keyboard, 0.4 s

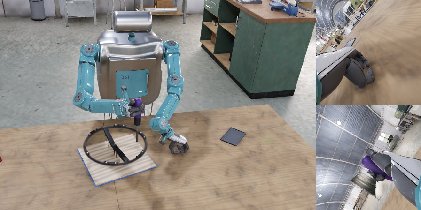R 1 712 1154, 88 -40 -25, -30 -7 -95, 0, tips 67 95 78, 21 31 75, 5 28 63. L 165 1095 1317, 5 100 1, -98 5 -21, 3, tips 18 -34 107, 18 -60 108, 6 -43 74. Base. Camera 1093, 3 52 85, 100 -5 0

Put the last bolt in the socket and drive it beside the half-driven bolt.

L> f1 x2 thumb 0 -3 -1 index 0 1 -1
